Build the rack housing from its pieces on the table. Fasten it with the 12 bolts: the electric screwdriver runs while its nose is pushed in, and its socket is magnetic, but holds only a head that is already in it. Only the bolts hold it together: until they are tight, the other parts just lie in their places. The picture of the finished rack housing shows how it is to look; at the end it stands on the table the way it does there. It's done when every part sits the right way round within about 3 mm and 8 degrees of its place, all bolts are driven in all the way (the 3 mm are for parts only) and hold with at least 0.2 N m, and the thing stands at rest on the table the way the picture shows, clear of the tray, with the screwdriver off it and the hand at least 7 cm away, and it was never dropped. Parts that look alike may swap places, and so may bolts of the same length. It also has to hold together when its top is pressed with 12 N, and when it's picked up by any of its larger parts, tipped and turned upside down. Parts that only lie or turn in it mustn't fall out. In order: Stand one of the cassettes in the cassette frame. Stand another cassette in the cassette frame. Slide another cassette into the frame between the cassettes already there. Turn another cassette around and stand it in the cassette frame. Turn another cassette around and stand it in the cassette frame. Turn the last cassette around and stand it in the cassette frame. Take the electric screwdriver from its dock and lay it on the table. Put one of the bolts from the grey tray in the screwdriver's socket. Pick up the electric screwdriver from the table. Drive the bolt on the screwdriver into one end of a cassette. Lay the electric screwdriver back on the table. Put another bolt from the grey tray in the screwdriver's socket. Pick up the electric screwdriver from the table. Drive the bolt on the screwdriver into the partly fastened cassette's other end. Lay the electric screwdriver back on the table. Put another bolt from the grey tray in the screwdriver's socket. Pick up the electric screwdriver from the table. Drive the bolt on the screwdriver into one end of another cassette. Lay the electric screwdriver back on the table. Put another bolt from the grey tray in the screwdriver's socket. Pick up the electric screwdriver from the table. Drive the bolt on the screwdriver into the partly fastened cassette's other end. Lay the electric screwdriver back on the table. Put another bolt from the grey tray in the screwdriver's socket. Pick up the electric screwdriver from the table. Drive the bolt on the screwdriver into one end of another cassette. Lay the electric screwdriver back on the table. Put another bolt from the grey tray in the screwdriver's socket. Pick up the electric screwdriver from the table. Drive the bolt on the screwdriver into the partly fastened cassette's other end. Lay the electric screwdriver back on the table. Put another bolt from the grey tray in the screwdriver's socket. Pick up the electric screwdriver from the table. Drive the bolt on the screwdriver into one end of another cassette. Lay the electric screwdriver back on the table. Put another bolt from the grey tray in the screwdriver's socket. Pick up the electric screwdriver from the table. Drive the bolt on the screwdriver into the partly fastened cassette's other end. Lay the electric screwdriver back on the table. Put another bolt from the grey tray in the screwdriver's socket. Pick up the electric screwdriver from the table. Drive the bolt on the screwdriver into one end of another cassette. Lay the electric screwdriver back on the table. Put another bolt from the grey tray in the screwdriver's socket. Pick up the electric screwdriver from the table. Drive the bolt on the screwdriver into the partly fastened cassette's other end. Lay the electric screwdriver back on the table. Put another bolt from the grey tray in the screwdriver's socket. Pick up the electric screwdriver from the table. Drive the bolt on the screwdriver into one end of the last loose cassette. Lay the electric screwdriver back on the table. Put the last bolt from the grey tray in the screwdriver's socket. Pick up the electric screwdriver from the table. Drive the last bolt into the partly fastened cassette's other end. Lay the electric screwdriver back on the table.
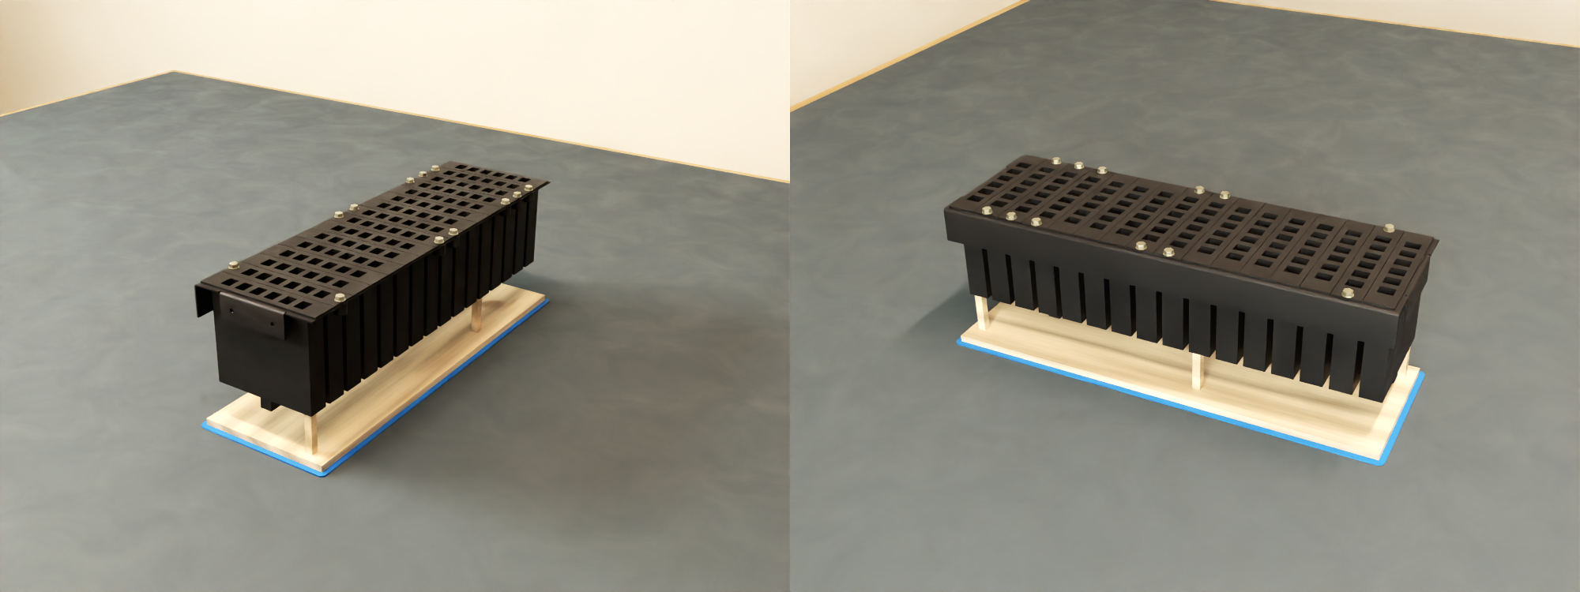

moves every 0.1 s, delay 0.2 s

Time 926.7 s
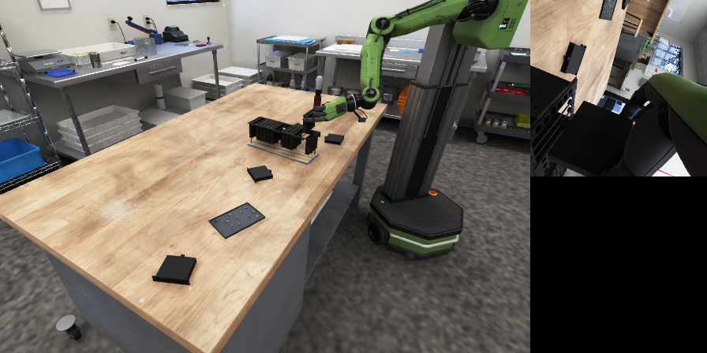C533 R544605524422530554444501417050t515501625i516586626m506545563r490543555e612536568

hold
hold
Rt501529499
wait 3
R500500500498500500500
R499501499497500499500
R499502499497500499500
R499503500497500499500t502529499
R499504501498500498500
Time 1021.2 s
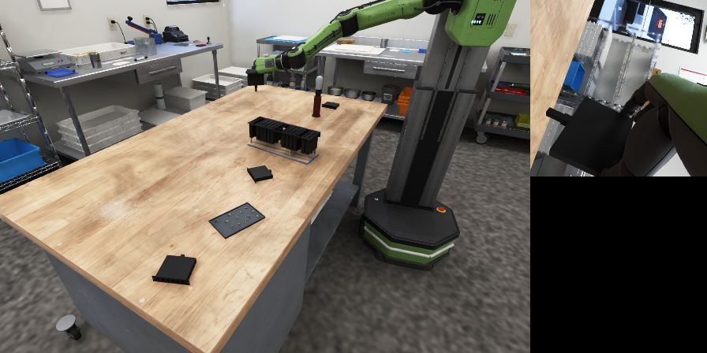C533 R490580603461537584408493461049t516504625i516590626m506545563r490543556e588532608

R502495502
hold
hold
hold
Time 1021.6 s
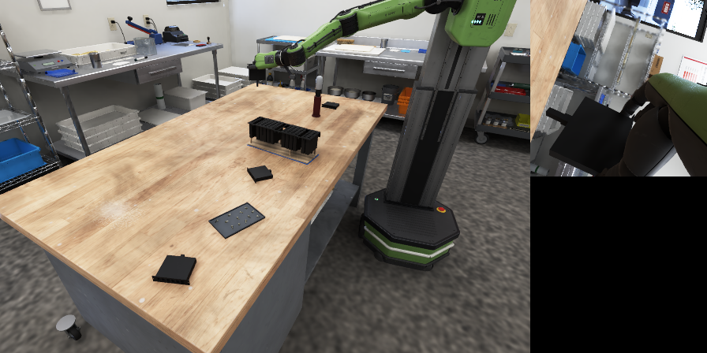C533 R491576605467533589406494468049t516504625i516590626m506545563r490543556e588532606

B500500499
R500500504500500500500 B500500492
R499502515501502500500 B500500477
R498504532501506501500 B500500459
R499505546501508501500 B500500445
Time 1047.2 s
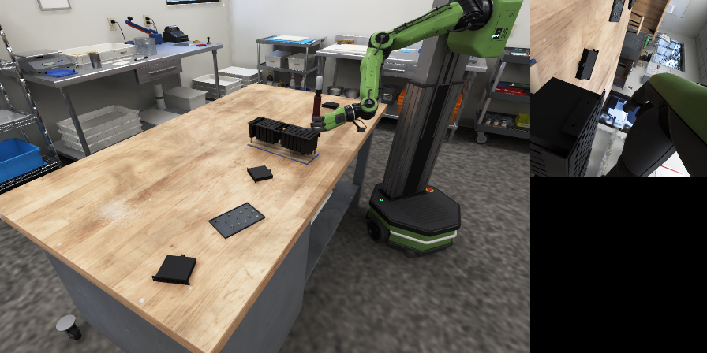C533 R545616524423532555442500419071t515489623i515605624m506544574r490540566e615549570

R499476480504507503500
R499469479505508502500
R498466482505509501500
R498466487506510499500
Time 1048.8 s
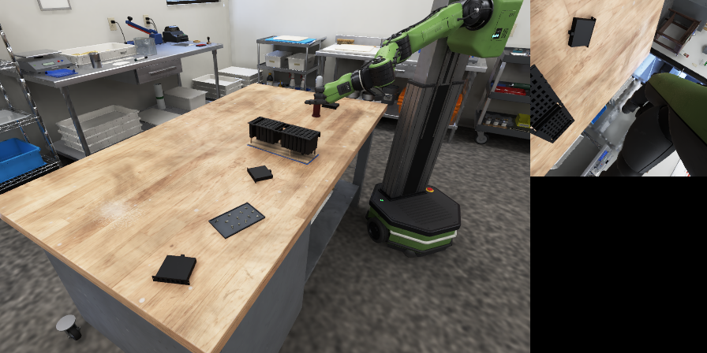C533 R548580511455527585421532448068t515491624i515603624m506544574r490540566e623548546

hold
R499500501 B500500497
R496500505500501500500 B500500488
R490500513501503500500 B500500477
R484501521501505500500 B500500466
R481501525500506500500 B500500457
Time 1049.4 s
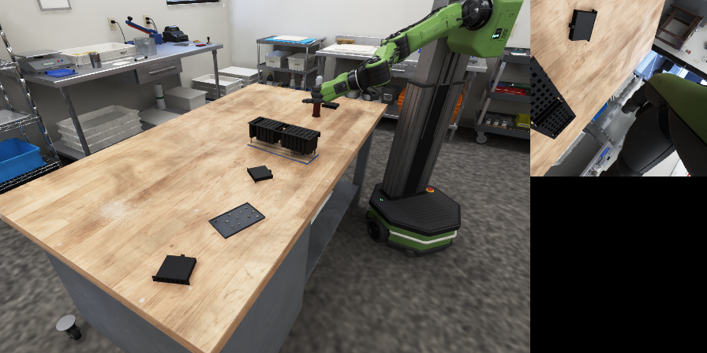C533 R545580516458526587419532451068t515491624i515603624m506544574r490540566e622548547

R482501526500506500500 B500500448
R485500526500505500500 B500500440
R488500525501504500500 B500500433
R491500524501504500500 B500500428
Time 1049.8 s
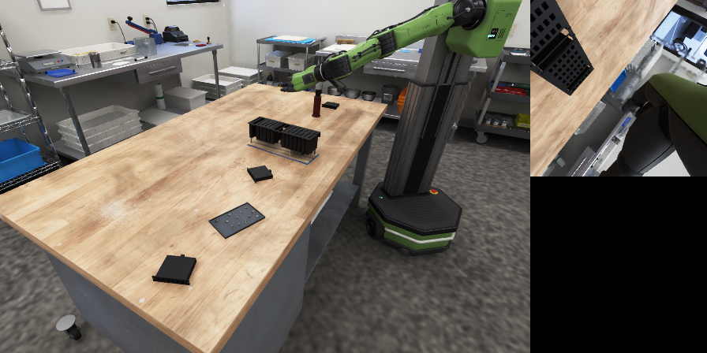C533 R527581554479526594410532471068t515491624i515603624m506544574r490540566e614546561

R494500521500503500500 B500500424
R496500516500502500500 B500500421
R498500512500502500500 B500500419
R500500508 B500500420
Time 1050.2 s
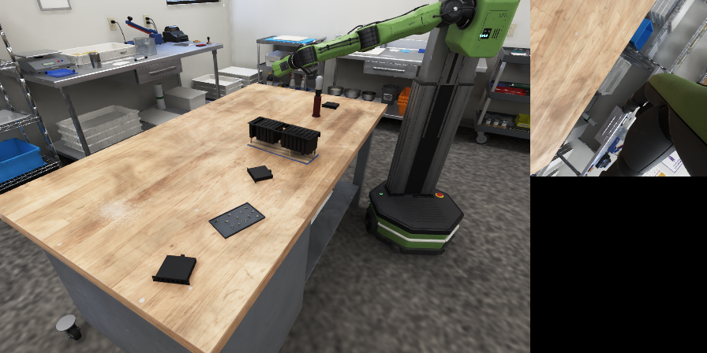C533 R518581610506525597406533497068t515491624i515603624m506544574r490540566e605545586

R500499503 B500500422
R500499497 B500500426
R499499491500499500500 B500500430
R499500487500498500500 B500500436
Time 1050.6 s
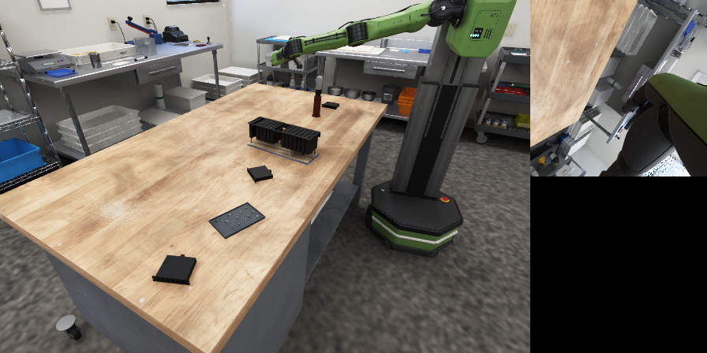C533 R524581663529525592408533521068t515491624i515603624m506544574r490540566e603544617

R498499484500498500500 B500500443
R496499479500497501500 B500500451
R495499475500496501500 B500500461
R494499471500495500500 B500500471
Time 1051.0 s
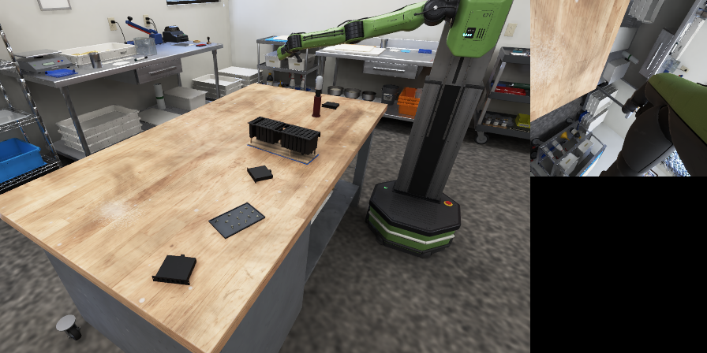C533 R536581695543525586412533535068t515491624i515603624m506544574r490540566e607545641

R493499469500494500500 B500500482
R493498468500494501500 B500500492
R494498469500494501500 B495500499
R496499475499496500500 B485500500
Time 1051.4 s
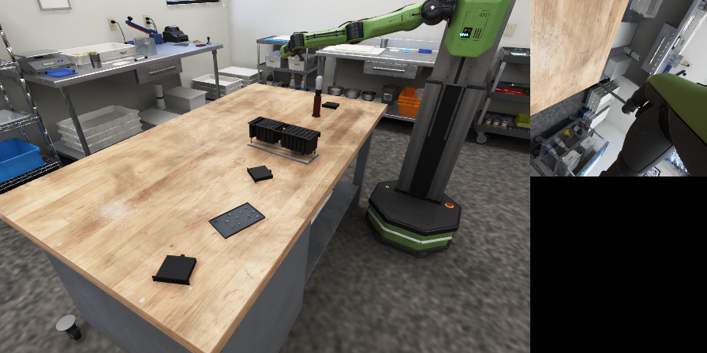C533 R539580698543526587412532534068t515491624i515603624m506544574r490540566e611547653

R499499487499498500500 B472500500
R501498497 B461500500
Re500501500 B452500500
R501499501500499500500e501498500 B445500500
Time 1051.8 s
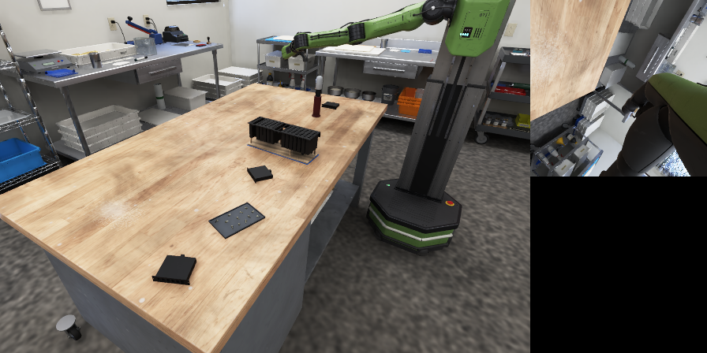C533 R541580695538526589410532529068t515491624i515603624m506544574r490540566e615548658

B439500500
B436500500
B434500499
B436500499
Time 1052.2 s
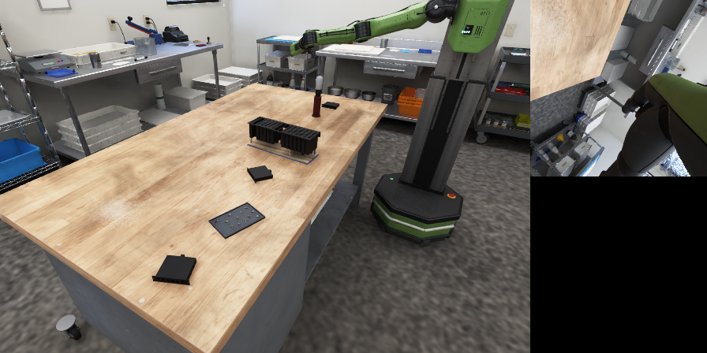C533 R555580716537526589410532529068t515491624i515603624m506544574r490540566e628548677

R500500500 B439500499
B444500499
B452500500
R500500498 B462500500
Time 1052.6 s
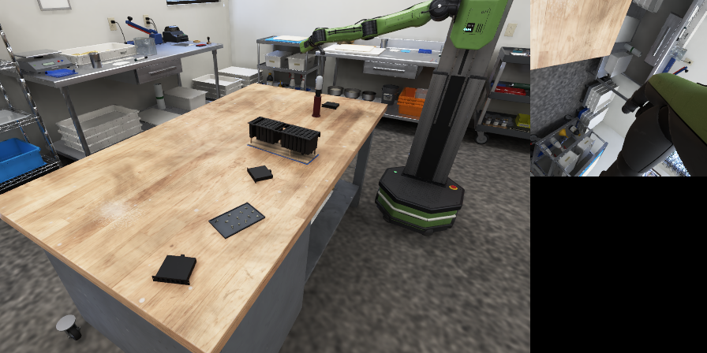C533 R571580739538527589410532529068t515491624i515603624m506544574r490540566e643548701

B473500500
B484500500
B494500503
R498499491500499500500 B500500514
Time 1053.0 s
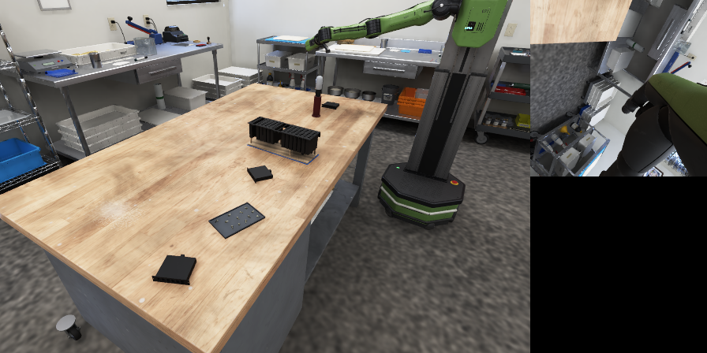C533 R579580752538527589410532529068t515491624i515603624m506544574r490540566e653548715

R496499478499496500500 B501500531
R496498464498493501500 B500500548
R499497459498491501500 B500500559
R501497464498492500500 B500500564
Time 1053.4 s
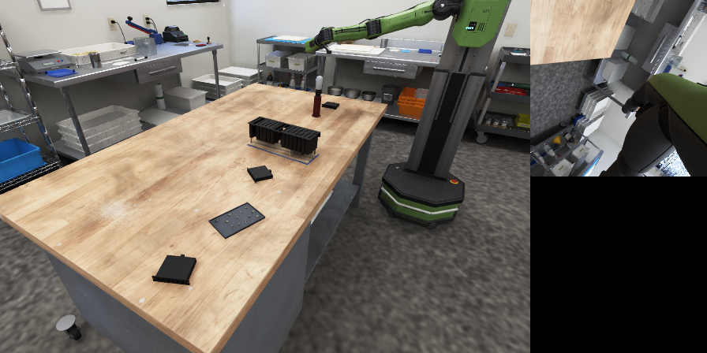C533 R574580734528528592407532519068t515491624i515603625m506544574r490540566e652549711

R502498476498494500500 B500500563
R501499492499498500500 B500500556
R499500508501502500500 B500500543
R496501523502506500500 B500500525
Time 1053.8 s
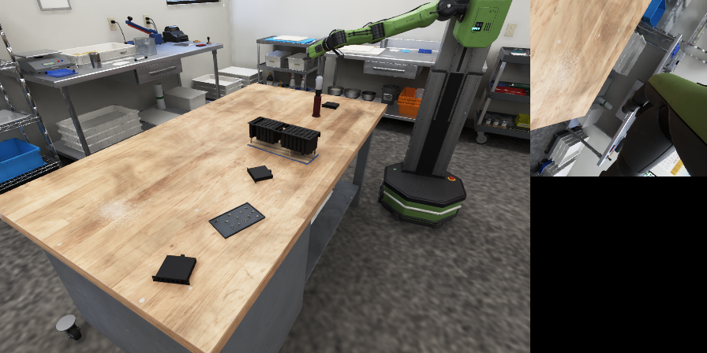C533 R568579683500531595406531490068t515491624i515603624m506544574r490540566e648551687

R492502536502508500500
R491502541502509500500
R493501534502507500500
R497500518501504500500
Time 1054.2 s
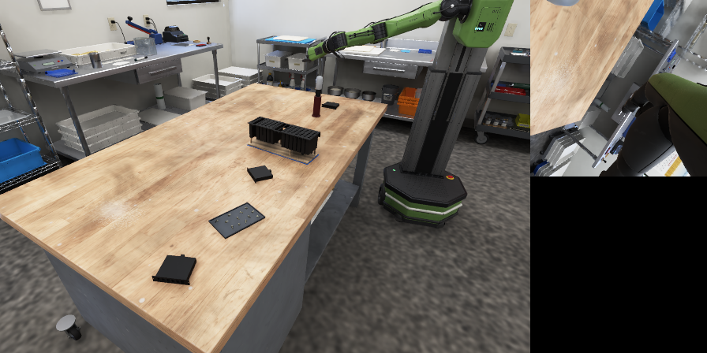C533 R566580681503528596405532494068t515491624i515603624m506544574r490540566e647550677

R500500506
R500500502
hold
hold
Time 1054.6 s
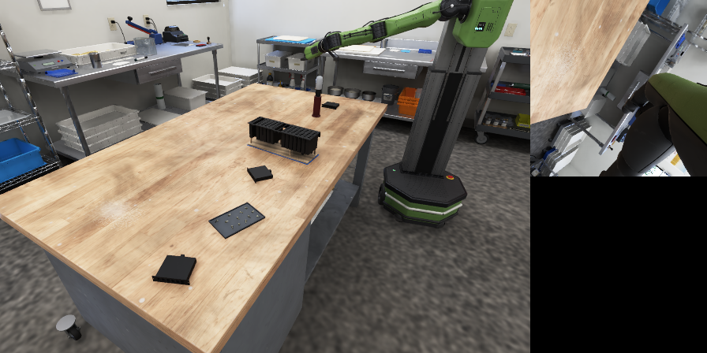C533 R565580689509527596405532500068t515491624i515603625m506544574r490540566e646548678

hold
R501499498
R501500500
R500500501
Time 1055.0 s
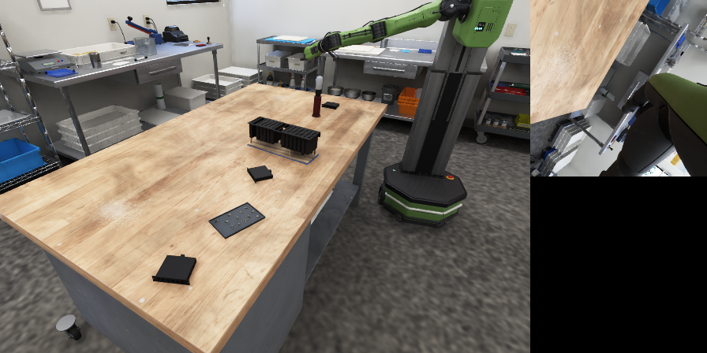C533 R565580689509527596405532500068t515491624i515603624m506544574r490540566e646548678

hold
hold
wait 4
R501494500
R501486500
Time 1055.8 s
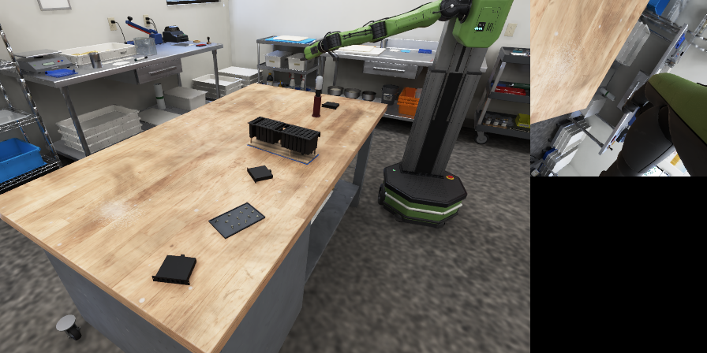C533 R565580689509527596405532500068t515491624i515603625m506544574r490540566e646548678

R501481500
R501481500e500484500
R500484500e500484500
R500491500
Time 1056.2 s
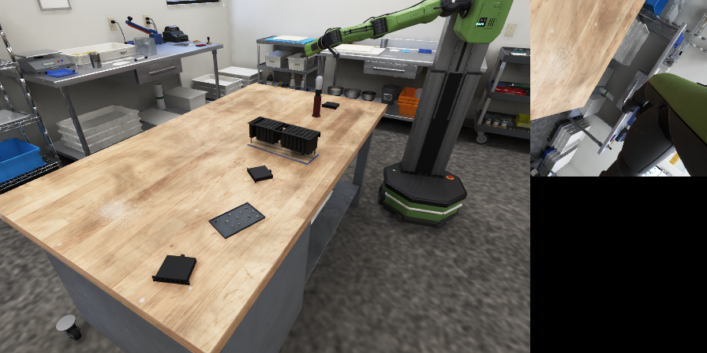C533 R565575689509527596405532500068t515491624i515603624m506544574r490540566e646543678

hold
hold
hold
hold
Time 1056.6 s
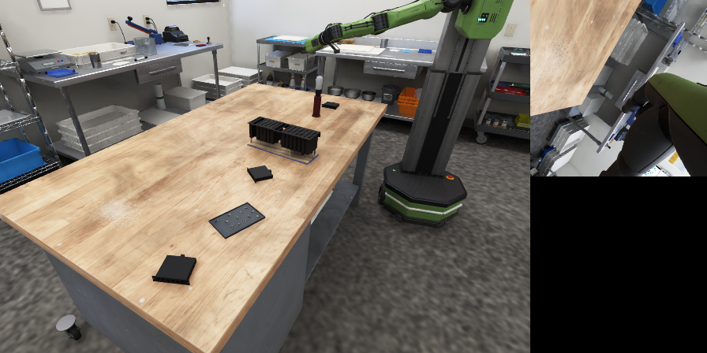C533 R565571689509527596405532500068t515491624i515603625m506544574r490540566e646539678

hold
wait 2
R497498500500499502500
R489493500500495506500
R481493498499491510500
